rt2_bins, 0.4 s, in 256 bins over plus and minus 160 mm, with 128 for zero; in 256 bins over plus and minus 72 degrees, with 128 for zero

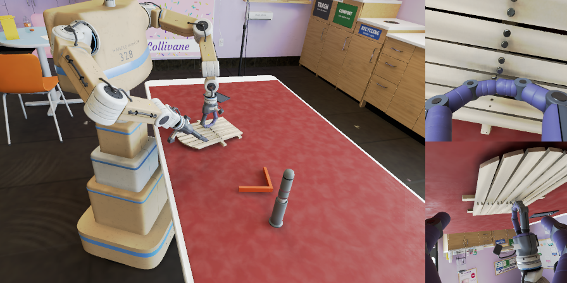R 392 -59 107, 24 72 -65, -87 45 19, 110, tips 0 -64 146, 0 63 147. L 407 137 20, 1 1 -100, -50 -87 -1, 0, tips 0 6 129, 0 -4 130. Base. Camera 693 -1058 758, -18 81 -56, 97 25 6

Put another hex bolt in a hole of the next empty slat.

0 128 128 128 128 128 128 33 128 128 128 128 128 128 127 129 142 128 128 128 255 128 127 128 128 128 128 128 128 128
